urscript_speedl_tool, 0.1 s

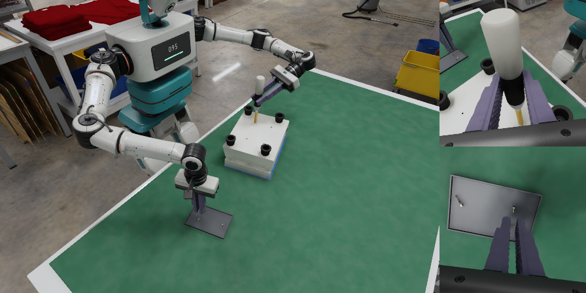R -69 789 528, 0 100 2, -95 0 32, 9. L 152 613 935, -80 46 -40, -45 0 89, 29. Base. Camera 840, 0 68 73, 100 0 0

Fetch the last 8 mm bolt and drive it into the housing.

speedl(in_tool([0.000, 0.000, 0.000, 0.00, 0.00, 0.00]), a=5) # right
rq_move(236) # right
speedl(in_tool([0.000, 0.000, 0.000, 0.00, 0.00, 0.00]), a=5) # left
rq_move(255) # left
set_base([0.000, 0.000, 0.00])
